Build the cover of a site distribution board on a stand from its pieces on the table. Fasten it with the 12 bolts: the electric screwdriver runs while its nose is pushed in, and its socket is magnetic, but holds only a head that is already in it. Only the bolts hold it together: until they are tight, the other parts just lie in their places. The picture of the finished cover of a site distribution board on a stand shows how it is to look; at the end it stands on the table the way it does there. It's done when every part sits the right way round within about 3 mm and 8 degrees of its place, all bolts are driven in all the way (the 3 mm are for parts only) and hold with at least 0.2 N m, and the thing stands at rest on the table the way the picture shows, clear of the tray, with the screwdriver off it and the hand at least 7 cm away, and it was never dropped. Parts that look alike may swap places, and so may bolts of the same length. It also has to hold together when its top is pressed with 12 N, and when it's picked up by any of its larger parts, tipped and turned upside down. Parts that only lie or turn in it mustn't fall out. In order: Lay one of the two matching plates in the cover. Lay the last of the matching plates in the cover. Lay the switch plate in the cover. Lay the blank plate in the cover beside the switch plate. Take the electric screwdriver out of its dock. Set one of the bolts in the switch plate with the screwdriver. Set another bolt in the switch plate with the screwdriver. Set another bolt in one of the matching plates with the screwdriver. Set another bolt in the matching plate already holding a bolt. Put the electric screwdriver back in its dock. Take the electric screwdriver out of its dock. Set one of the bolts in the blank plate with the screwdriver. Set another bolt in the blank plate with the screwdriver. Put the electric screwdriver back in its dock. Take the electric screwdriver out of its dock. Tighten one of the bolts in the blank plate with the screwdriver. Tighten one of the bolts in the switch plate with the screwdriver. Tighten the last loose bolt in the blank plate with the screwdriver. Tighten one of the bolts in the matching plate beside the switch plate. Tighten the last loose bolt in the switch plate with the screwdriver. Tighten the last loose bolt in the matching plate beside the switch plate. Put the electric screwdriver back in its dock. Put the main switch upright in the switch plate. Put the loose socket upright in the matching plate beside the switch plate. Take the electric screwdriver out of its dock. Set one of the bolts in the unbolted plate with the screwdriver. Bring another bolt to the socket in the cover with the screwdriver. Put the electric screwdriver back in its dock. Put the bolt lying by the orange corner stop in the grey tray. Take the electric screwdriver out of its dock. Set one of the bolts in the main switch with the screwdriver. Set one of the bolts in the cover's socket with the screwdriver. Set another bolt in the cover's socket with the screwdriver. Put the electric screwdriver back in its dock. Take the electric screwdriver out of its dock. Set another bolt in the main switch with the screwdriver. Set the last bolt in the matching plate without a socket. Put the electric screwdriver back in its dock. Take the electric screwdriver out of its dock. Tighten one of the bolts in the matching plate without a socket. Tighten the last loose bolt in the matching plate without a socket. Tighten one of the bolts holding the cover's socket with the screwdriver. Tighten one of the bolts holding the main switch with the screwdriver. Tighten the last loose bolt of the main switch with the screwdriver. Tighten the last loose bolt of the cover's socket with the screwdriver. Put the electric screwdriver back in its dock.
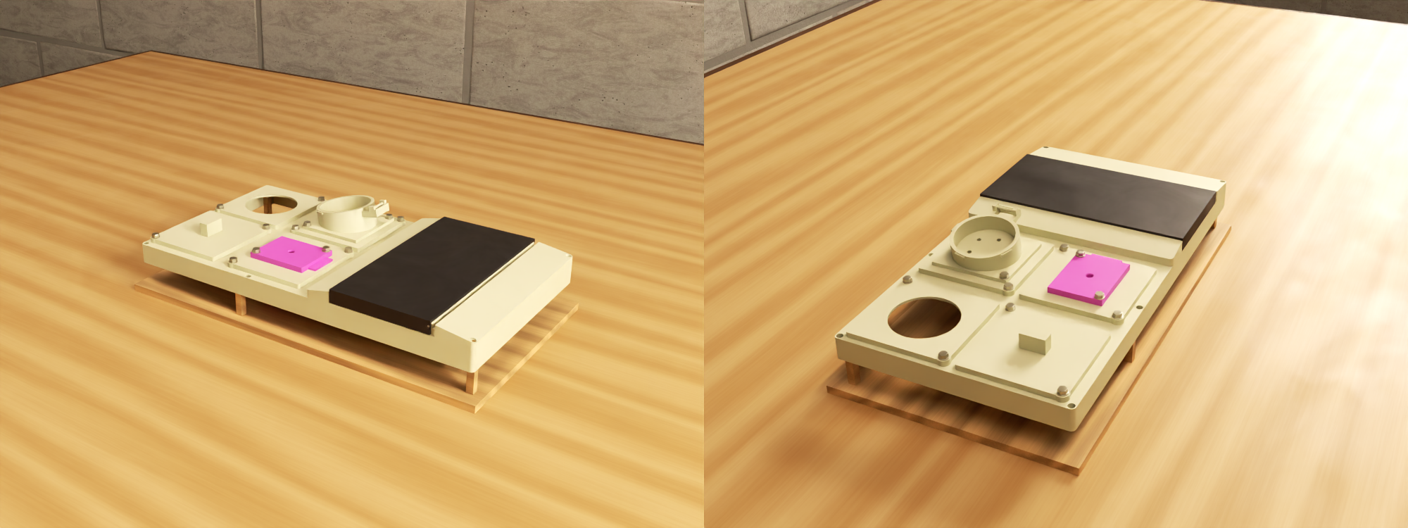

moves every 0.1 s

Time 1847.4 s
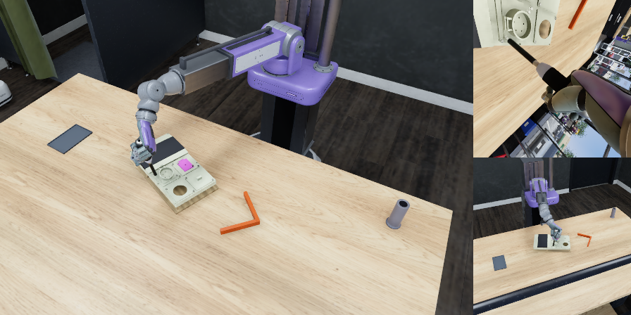C545 R417709452428545447569541441000t536565602i519531574m505529574r492526570l482529565e451675512

hold
R500499501
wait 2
R500498501
Rl503500498
hold
R501499501t498503498
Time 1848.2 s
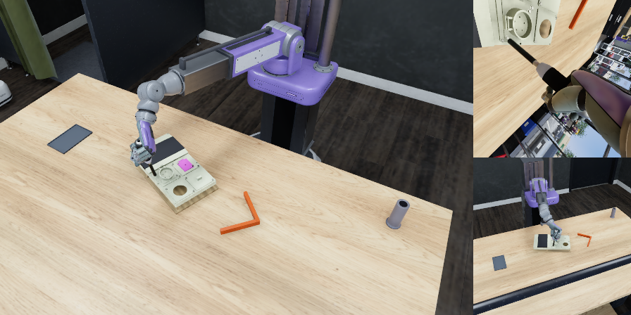C545 R417709452428545447569541441000t536565602i519531574m505529574r492526570l482529564e451675512

hold
Rl503501498
hold
hold
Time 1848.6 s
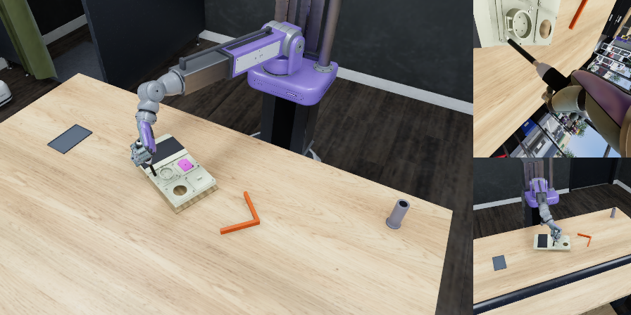C545 R417710452428545447569542441000t536565601i519531574m505529574r492526570l482529564e451675511

Rt499503499
R500499502
R500500502
R500501503
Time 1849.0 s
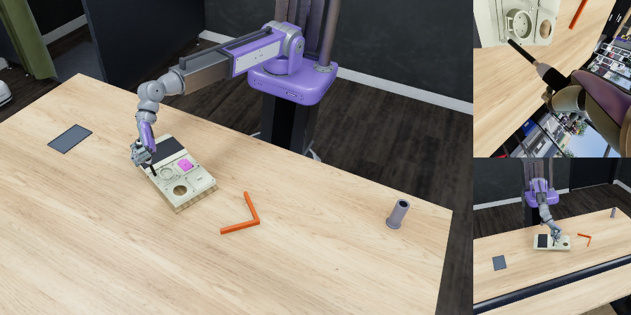C545 R417710452428545447569541441000t536565602i519531574m505529574r492526570l482529564e451675512

R501500503
R501500503
R501500503
R501500503
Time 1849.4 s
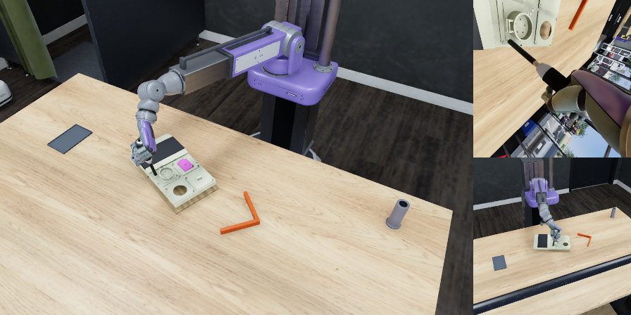C545 R417710453428545447569541441000t536565602i519531574m505529574r492526570l482529564e451675512

R501500503500500501500
hold
hold
hold
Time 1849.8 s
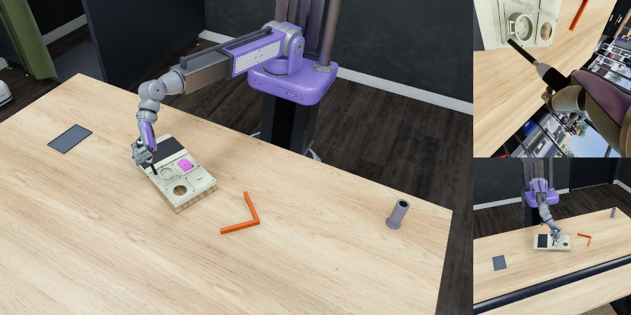C545 R417710454428545447569542441000t536565602i519531574m505529574r492526570l482529564e451675512

R500500502
hold
hold
R501500502
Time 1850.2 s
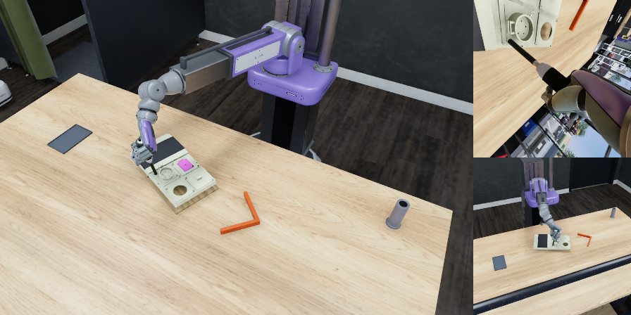C545 R417710454428545447569542441000t536565602i519531574m505529574r492526570l482529564e451675513

R501500503
Rt498504498
hold
hold
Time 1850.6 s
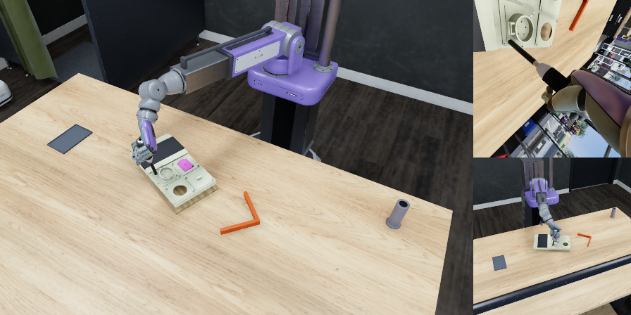C545 R417710454428545447569542441000t536565602i519531574m505529574r492526570l482529564e451675513

hold
R500500501
R499500500
R499500500499500500500
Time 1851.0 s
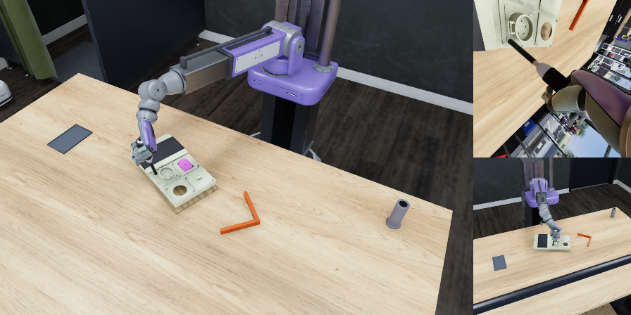C545 R417710454428545447569542441000t536565602i519531574m505529574r492526570l482529564e451675513

R502497506494500502500
R504494512489500504500
R506493517487500505500
R506494517487500505500
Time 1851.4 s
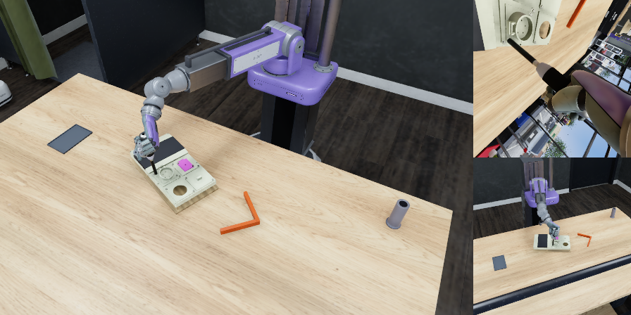C545 R419707458426534442567536436000t536565602i519531574m505529574r492526570l482529564e454678520

R504498511491500504500
R501501504
R499503500
R499504500499500500500
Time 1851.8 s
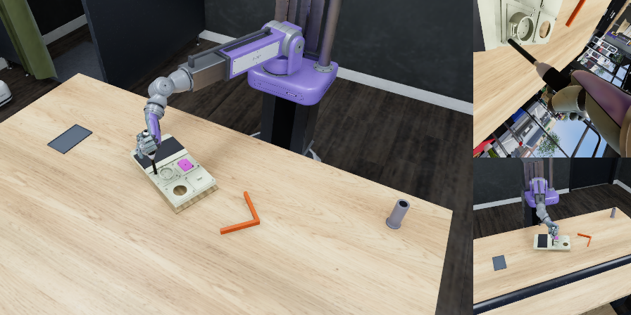C545 R419707460425529440567534434000t536565602i519531574m505529574r492526570l482529565e456681524

hold
hold
hold
Ri501501484
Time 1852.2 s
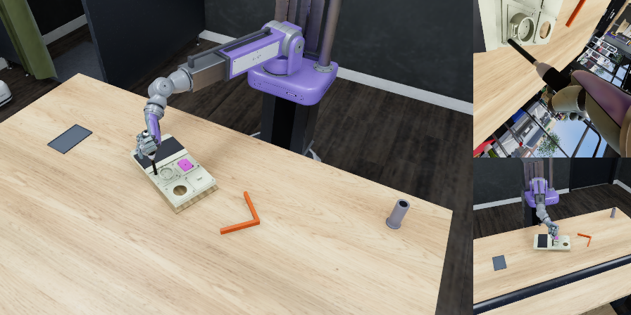C545 R419707460426530440567534434000t536565602i519531574m505529574r492526570l482529565e456681524

hold
hold
hold
hold
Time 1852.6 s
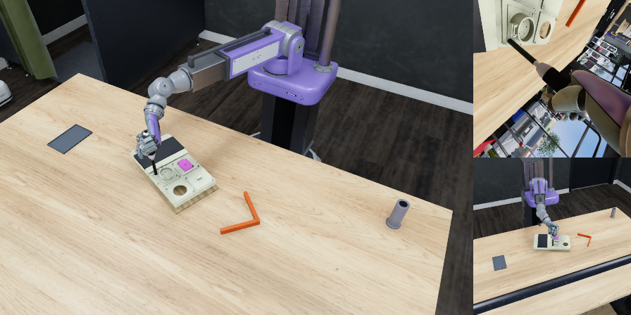C545 R419707460426530440567534434000t536565602i519531574m505529574r492526570l482529565e456681524

hold
R500502500
R500503501
R500503501
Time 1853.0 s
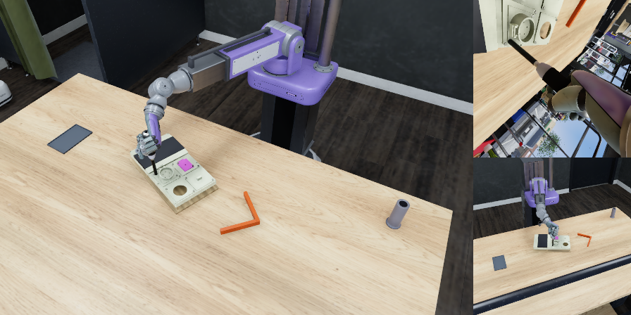C545 R419708460426530440567534434000t536565602i519531574m505529574r492526570l482529564e456682524

hold
hold
R500503500
hold
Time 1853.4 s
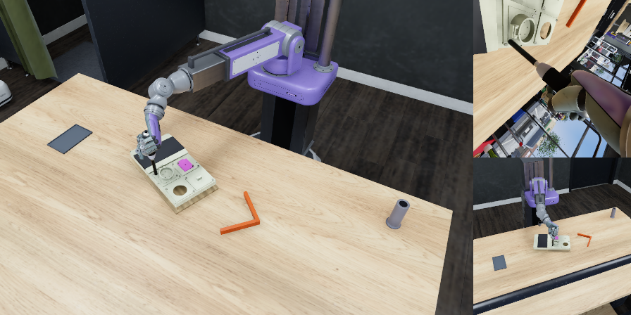C545 R419708460426530440567534434000t536565602i519531574m505529574r492526570l482529564e456682524

hold
R499502500
Rt497503498
R499503500
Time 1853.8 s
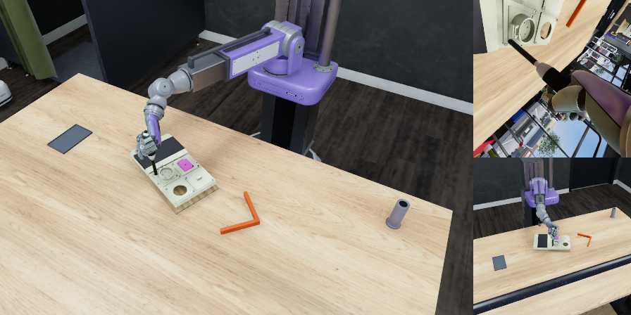C545 R419708460426530440567534434000t536565602i519531574m505529574r492526570l482529565e456682524

hold
Rt498503498
hold
R500502501
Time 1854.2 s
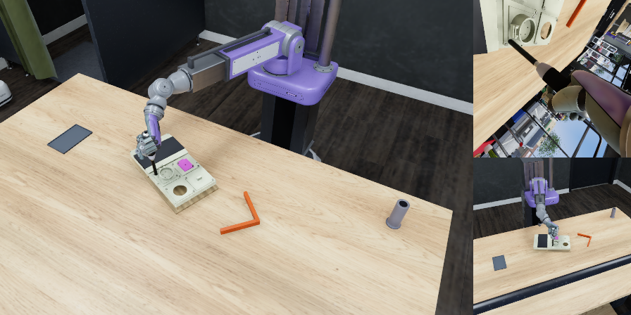C545 R419708460426530440567534434000t535565601i519531574m505529574r492526570l482529565e456682524

hold
hold
hold
hold
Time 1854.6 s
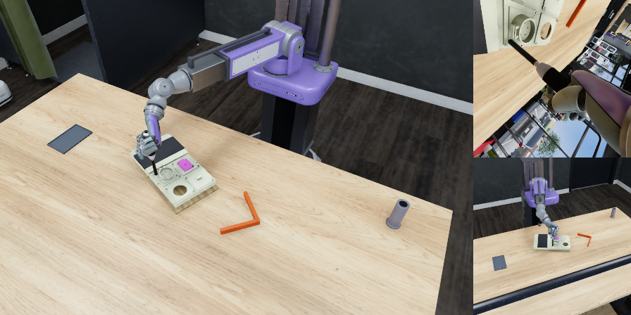C545 R419708460426530440567534434000t535565601i519532574m505529574r492526570l482529565e456682525

Rt499503498
hold
R500501500
R501498500
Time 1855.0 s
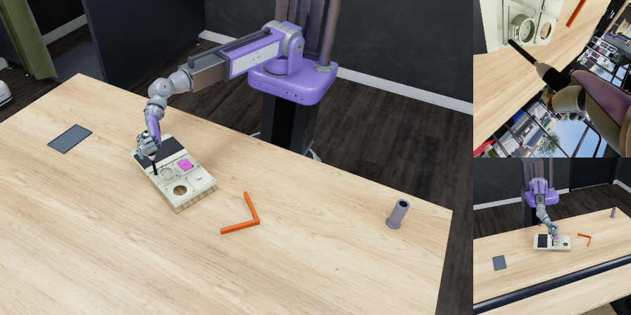C545 R419708460426530440567534434000t536565601i519532574m505529574r492526570l482529565e456682524

R501498500
hold
R500500501t498503499
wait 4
R501500501i501500483
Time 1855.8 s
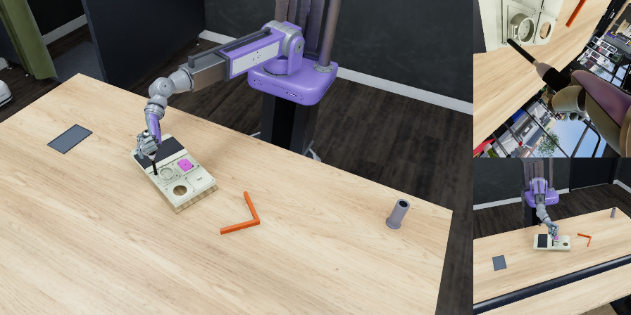C545 R419707460426529440567534434000t536565602i519532574m505529574r492526570l482529565e456682525

Rt499504498
R500499500500500500500
R496501495504500498500
R493503489508500495500
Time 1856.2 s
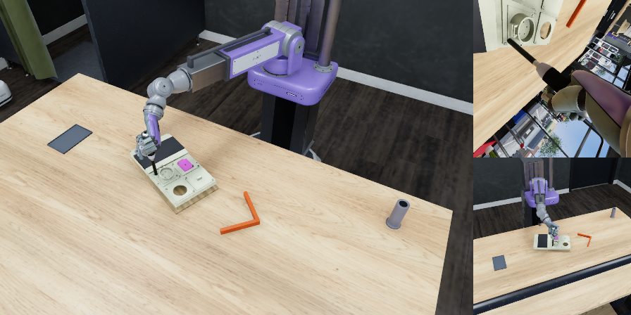C545 R419708459426533441568535435000t536565602i519531574m505529574r492526570l482529565e456681523

R492505485512500493500
R491507484514500492500
R491508484514500492500
R491509485514500492500
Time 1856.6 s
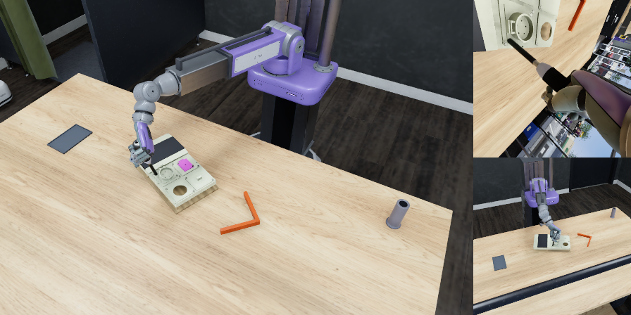C545 R415712452431552449572540443000t536565602i519531574m505529574r492526570l482529565e448675511

R493508488512501493500
R495505492508501495500
R498502497504500498500
R500499500
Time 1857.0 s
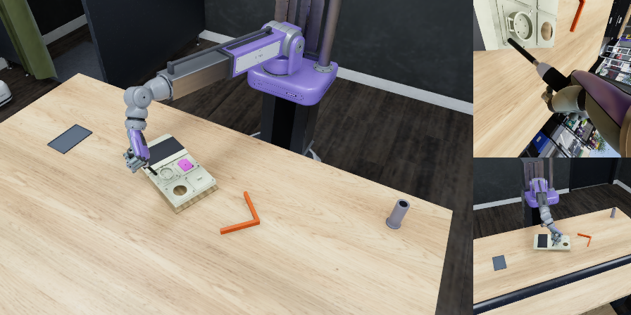C545 R413715449434561456574542447000t536565602i519531574m505529574r492526570l482529565e442673502

R501496501
Ri500501483
R500497501
hold
Rt498503498
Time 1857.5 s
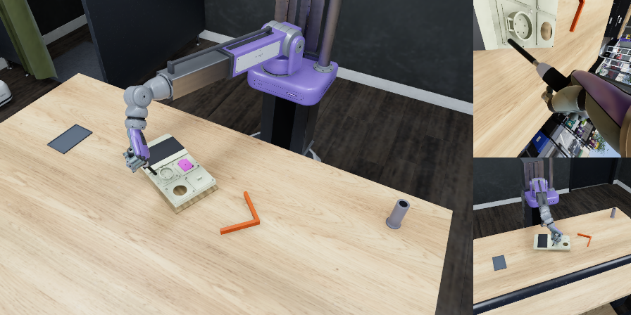C545 R413714449434560455574542447000t536566601i519532574m505529574r492526570l482529565e443673502

R501498501
hold
hold
Rt498503499
hold
hold
hold
hold
Ri501500483
hold
hold
hold
hold
hold
hold
Rl503500497
hold
hold
hold
hold
hold
Rt497503498l503501498
hold
hold
Rt498503499
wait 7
R500498501
R500496500i500500483
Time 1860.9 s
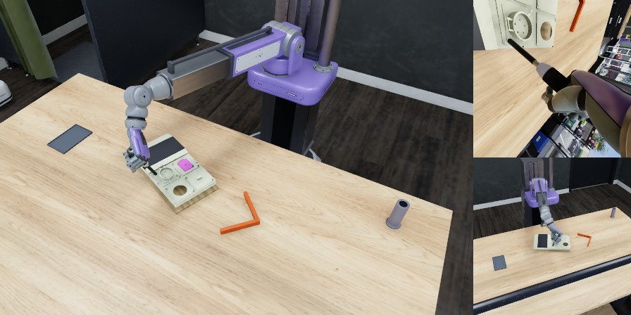C545 R413714449434560455574542447000t536565602i519531574m505529574r492526570l482529564e443673502

R500493499
R499488497
R498482496t499504498
R499479497501502500500
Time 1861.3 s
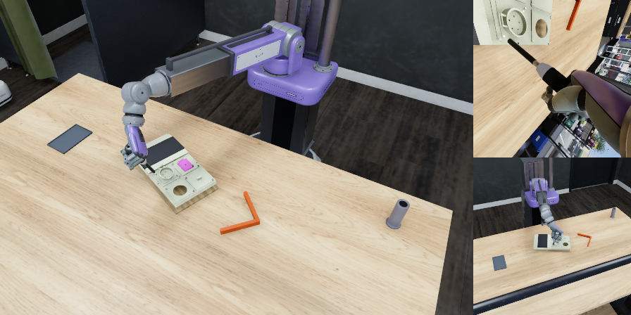C545 R412709447434560456574542447000t536565602i519531574m505529574r492526570l482529564e442669501

R502479498500504500500
R506483499499508501500l503502498
R509488500499512503500
R512492502500515504500i501500483
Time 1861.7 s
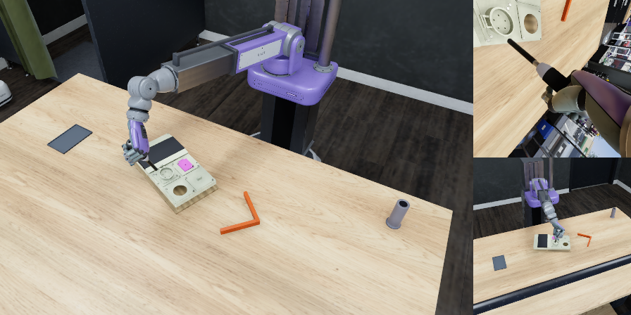C545 R415703447426558465564544437000t536565602i519531574m505529574r492526570l482530565e448664499

R514495503500516504500l503501498
R514496503500517504500
R515497502499518505500t498504497
R515497502499518505500
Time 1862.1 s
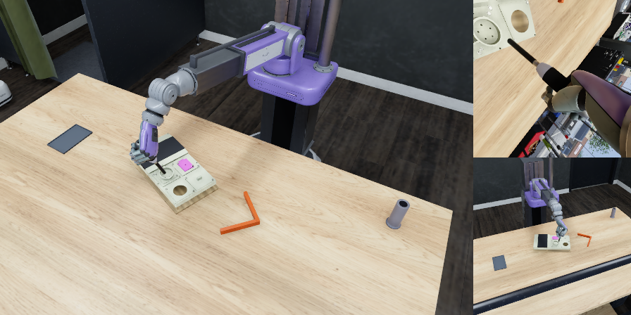C545 R420702449416552485543547423000t536565602i519531574m505529574r492526570l482530565e462664496

R514497502499517505500l503500498
R513496502500517504500t498503498
R513496502500518504500
R513496502499518504500
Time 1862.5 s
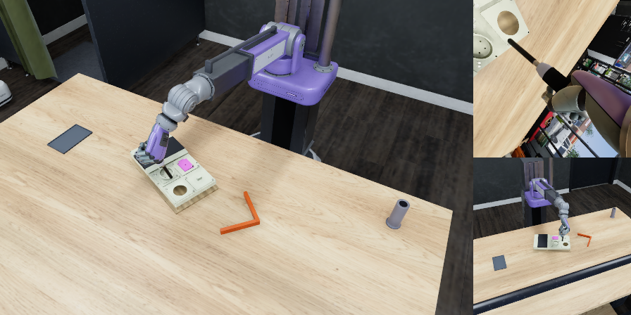C545 R425701450412547507519548414000t536566601i519531574m505529574r492526570l482529565e474666491

R513497502499517505500
R513497502500517505500
R513497502500518504500
R512497502499518504500
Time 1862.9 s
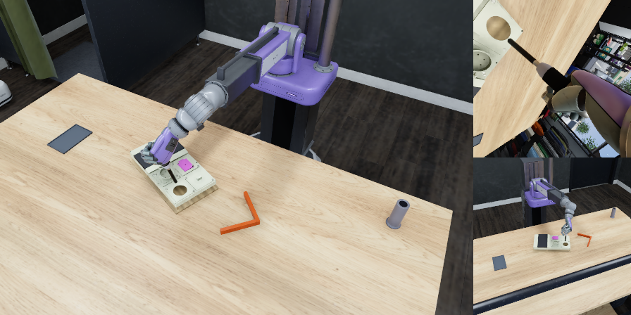C545 R431700451413540529493548412000t536566601i519531574m505529574r492526570l482529565e484667483

R512497502499518504500
R512497502499518504500t498502499
R512496502499518504500
R512496502500517504500
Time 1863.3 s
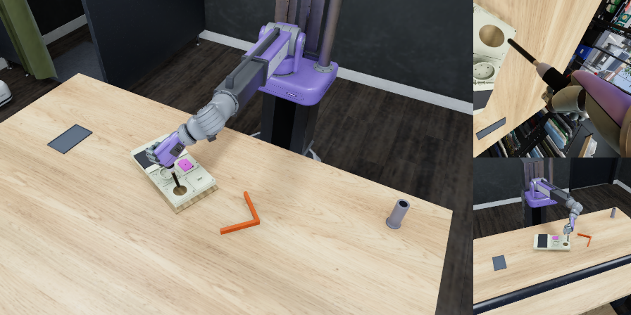C545 R436699452421535550467545417000t536565601i519531574m505529574r492526570l482529565e491669474

R511496502500517504500l503500497
R511497502499518504500
R511497503499518504500
R511497503499518504500
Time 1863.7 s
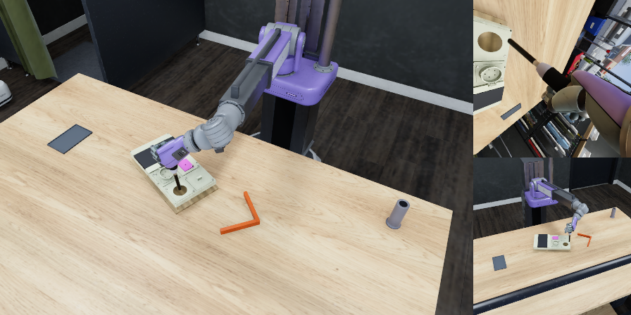C545 R441698454434531569444541428000t536565601i519531574m505529574r492526570l482529564e496670465

R511497503500518504500
R510498503500517504500l503501498
R509498503499516504500
R507497502499512502500
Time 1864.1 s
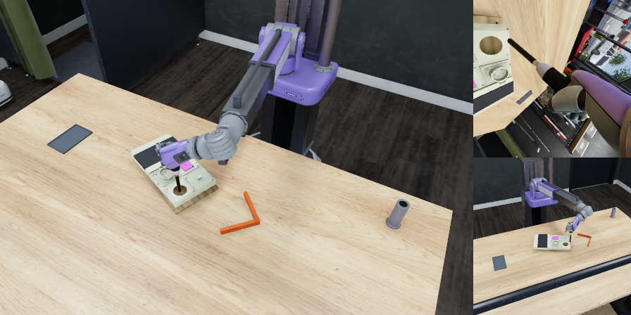C545 R446697455450527582426536443000t536565601i519531574m505529574r492526570l482529564e498672455

R504497502500508501500t498503499
R502498502
R501499502500502500500
R500499501499501500500
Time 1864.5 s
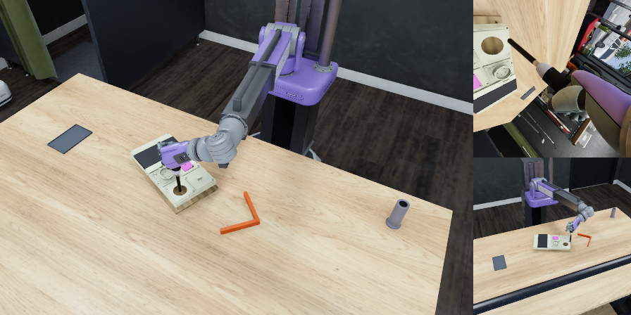C545 R447697455455527585423536448000t536565602i519531574m505529574r492526570l482529564e498673452

R499498501
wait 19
Rl503502498
hold
Rt499504498
Rl503501498
hold
hold
Rl503500498
hold
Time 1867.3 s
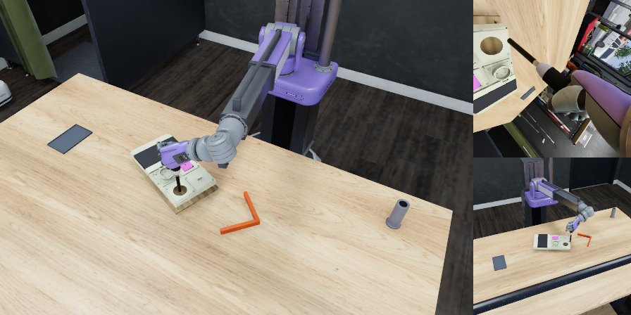C545 R447697455455527585423535448000t537565602i519531574m505529574r492526570l482529565e497672452

Ri500500483
hold
Rt498503498
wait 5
Rt498503499
hold
hold
hold
R500497501
R501495501
R505491499499499500500
R511488496499498500500
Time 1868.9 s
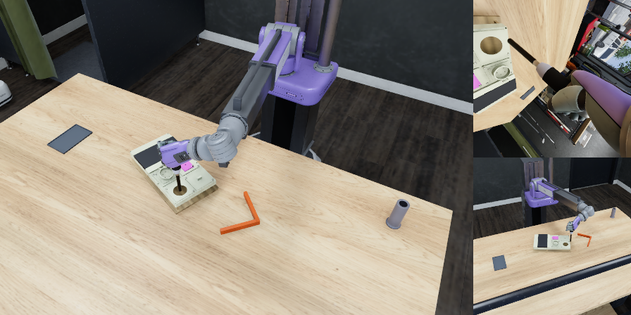C545 R448695455454527585423535447000t536565602i519531574m505529574r492526570l482529565e498671452

R519487492499496500500
R526487487500494499500
R535488481500491499500
R541490477499489500500i501500483
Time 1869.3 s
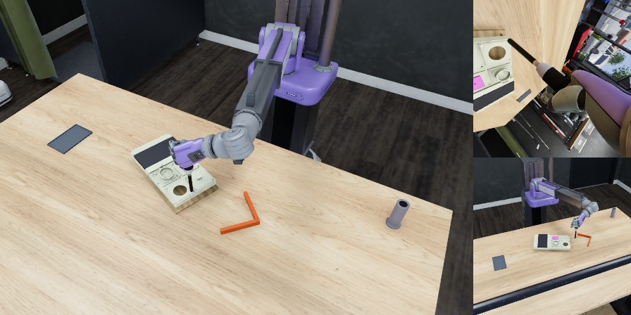C545 R459690449447527580428536440000t536565602i519531574m505529574r492526570l482529565e509667450

R545491476499488500500
R547492476500488499500
R547493478500487499500
R548494479499487499500
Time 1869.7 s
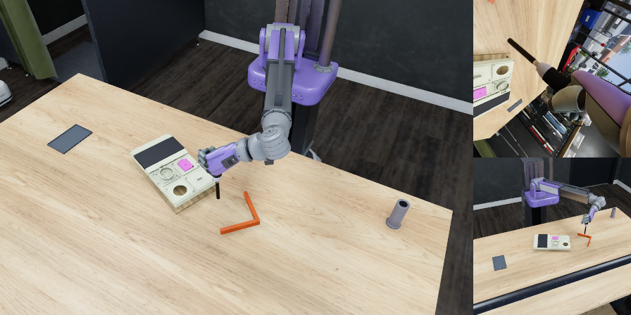C545 R478687438433527569440536428000t536565602i519531574m505529574r492526570l482529565e529664448

R549495480499487499500t497503498
R550496481500487499500
R551497483500488499500
R551497484499488499500
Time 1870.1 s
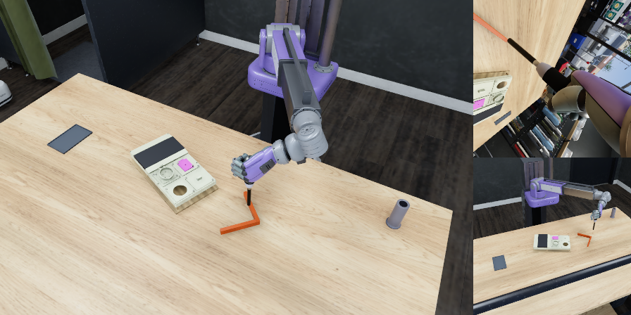C545 R499686428421527555455536418000t536565602i519531574m505529574r492526570l482529565e549663448

R551498486499487499500
R552498488499487499500
R553498490500487499500
R552499492500488500500
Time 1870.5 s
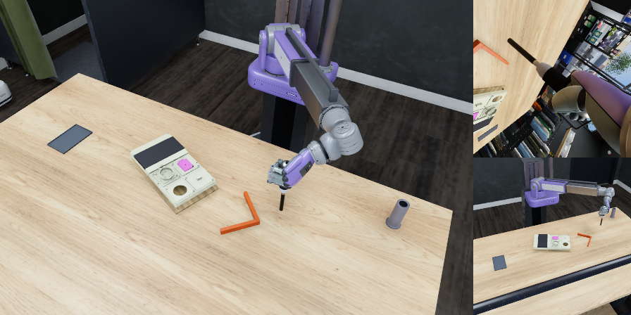C545 R522686422412528539472536411000t536565601i519531574m505529574r492526570l482529565e569663451

R552500494499488500500t498502499
R552500495499488499500
R552499497500488499500
R551498498500488499500
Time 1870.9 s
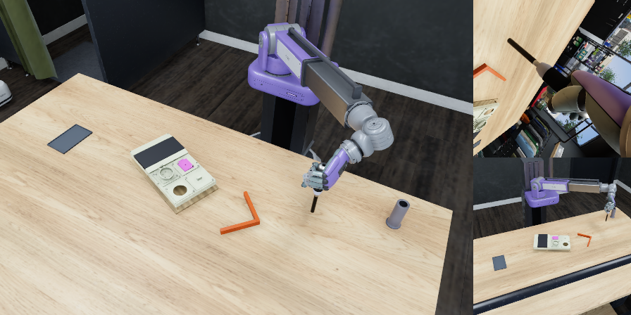C545 R544687418407528523488536408000t536565602i519531574m505529574r492526570l482529565e587663456

R551498500499488499500
R552498502499489499500t499503499l503500497
R553498503500489500500
R552497503500488500500
